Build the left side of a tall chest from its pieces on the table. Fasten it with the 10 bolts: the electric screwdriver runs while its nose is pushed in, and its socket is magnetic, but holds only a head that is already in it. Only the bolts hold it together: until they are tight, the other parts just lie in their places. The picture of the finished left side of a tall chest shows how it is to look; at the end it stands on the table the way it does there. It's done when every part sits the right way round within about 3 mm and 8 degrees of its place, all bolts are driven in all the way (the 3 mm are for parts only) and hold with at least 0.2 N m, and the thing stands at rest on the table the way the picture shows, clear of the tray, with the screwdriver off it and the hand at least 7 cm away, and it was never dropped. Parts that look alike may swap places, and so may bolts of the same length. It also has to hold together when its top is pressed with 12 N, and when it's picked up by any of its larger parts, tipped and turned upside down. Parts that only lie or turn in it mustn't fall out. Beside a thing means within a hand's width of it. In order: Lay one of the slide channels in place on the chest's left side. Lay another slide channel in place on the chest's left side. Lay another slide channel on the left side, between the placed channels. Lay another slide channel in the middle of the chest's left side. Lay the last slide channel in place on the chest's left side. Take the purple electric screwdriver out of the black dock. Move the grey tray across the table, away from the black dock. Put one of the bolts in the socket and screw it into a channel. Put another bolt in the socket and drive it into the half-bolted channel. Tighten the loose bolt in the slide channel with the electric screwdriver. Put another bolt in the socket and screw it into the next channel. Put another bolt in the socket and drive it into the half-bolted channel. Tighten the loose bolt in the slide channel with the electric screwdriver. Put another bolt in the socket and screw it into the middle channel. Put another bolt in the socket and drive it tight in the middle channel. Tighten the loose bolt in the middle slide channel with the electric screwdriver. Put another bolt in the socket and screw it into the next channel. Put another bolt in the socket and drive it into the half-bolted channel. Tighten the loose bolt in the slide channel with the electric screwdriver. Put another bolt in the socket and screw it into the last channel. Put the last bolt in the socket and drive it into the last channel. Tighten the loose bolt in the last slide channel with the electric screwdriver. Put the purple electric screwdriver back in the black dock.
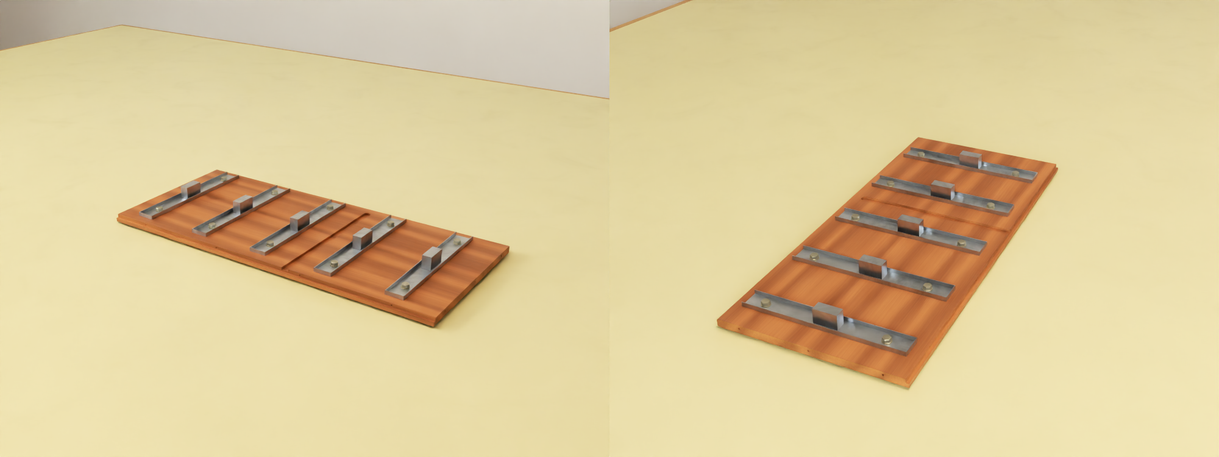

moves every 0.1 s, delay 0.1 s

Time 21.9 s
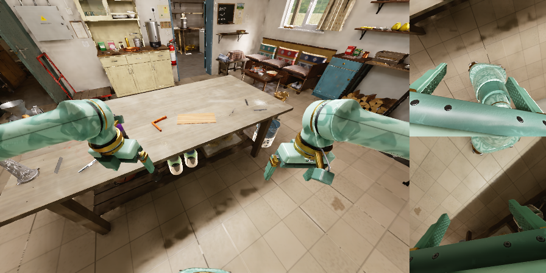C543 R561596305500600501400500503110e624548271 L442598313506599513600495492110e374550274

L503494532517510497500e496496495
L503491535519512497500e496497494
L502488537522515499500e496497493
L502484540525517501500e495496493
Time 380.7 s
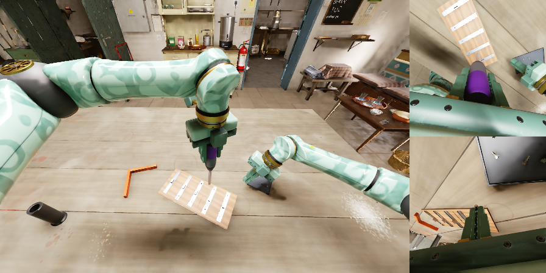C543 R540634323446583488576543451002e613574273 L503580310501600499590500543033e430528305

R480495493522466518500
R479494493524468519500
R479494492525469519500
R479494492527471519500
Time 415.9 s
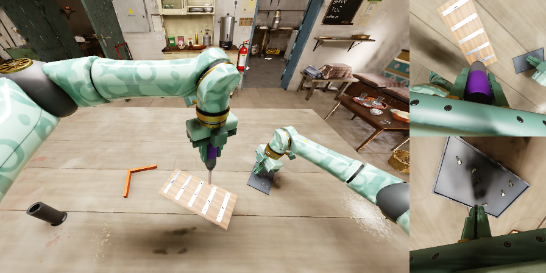C543 R557639337473596496522503403002e607577277 L503580310501600499590500543033e430527304

R481493490508466511500
R479495489511464512500
R479495488512464513500
R479495488513464514500
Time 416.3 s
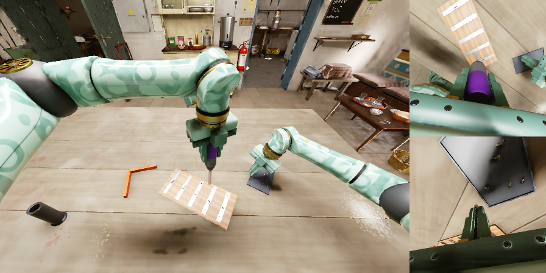C544 R549636333461592492565521427002e608576276 L503580310501600499590500543033e430527304

R479495489515465514500
R479495488516466514500
R479494488518466514500
R479493489519467515500
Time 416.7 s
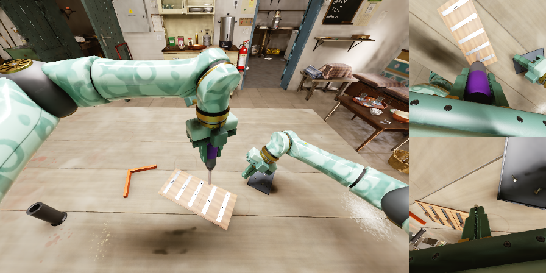C544 R540635328448585488584548474002e608578275 L503580310501600499590500543033e430527304

R479493489520468515500
R479493488521468515500
R479493488522469516500
R479493489523471516500
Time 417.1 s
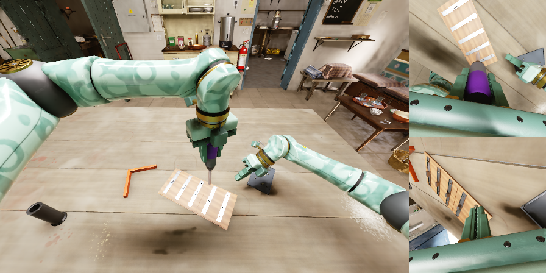C543 R531632324437576484570565530002e608580274 L503580310501600499590500543033e430527304

R479493489524472517500
R480493488525473517500
R480493488527474517500
R480493488528475517500
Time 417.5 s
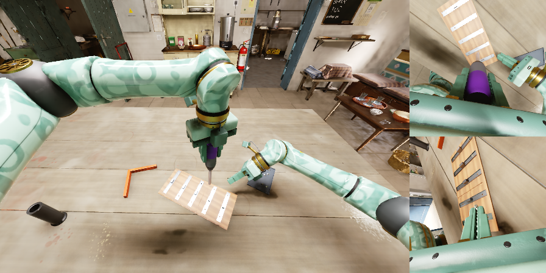C544 R522629319427565481532558575002e607583272 L503580310501600499590500543033e430527304

R480493489528476517500
R480494489529477518500
R481494489527480517500
R480493490523484514500
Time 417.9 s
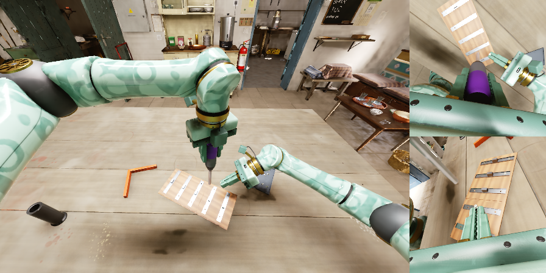C544 R514627315418554479491523597002e605587270 L503580310501600499590500543033e430527304

R481492491516489510500
R483492493509495505500
R487493495503498502500
R491495497
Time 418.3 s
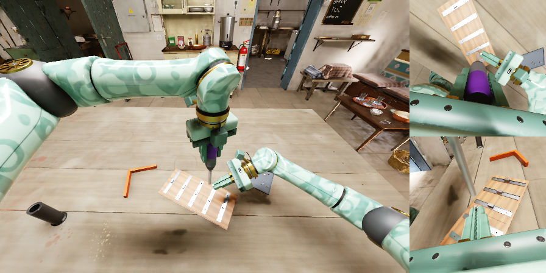C544 R506623311415548478476501597002e602591270 L503580310501600499590500543033e430527304

R495497499500500500500
hold
R500499499
hold
hold
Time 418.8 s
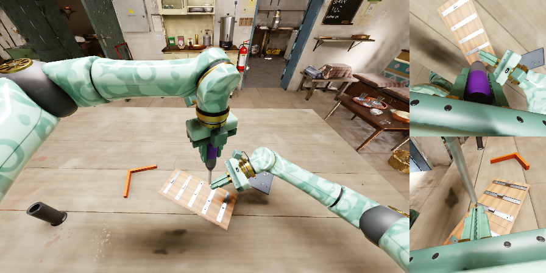C543 R504622311415547478476501597002e601591270 L503580310501600499590500543033e430527304

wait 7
R499498499
R497496499
R496495499
R497496499
R499495499
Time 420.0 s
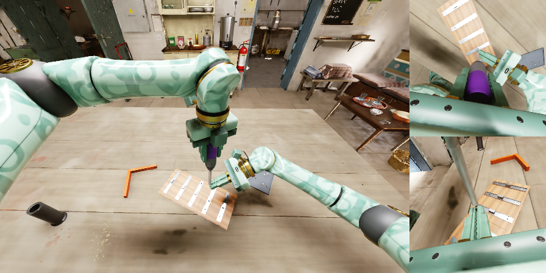C543 R503621311415547478476501597002e601591271 L503580310501600499590500543033e430527304

R500494499
R500493500
R499492500
R499492500499500506500
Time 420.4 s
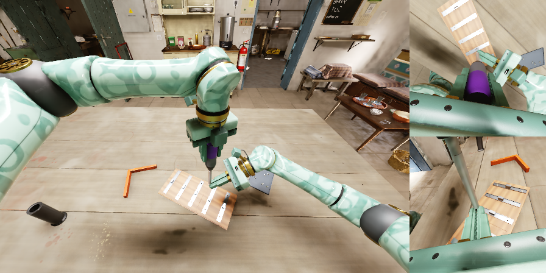C543 R503620311415548478476501597002e601590271 L503579310501600499590500543033e430527304

R498494499496500518500
R497495498493500528500
R497496498492500532505
R498497499494500528500
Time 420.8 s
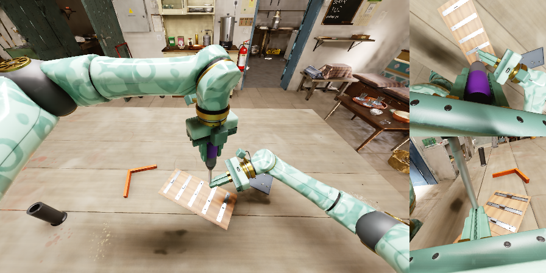C543 R503618311407528476475502597002e599595267 L503579310501600499590500543033e430527304

R500498499496500516500
R501497499
R502497499500500501500
R501497500
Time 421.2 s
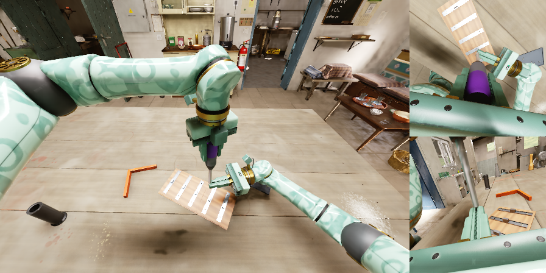C544 R503618310403502475475501597002e593601264 L503579310501600499590500543033e430527304

hold
R499499499
R499501498
R499502498
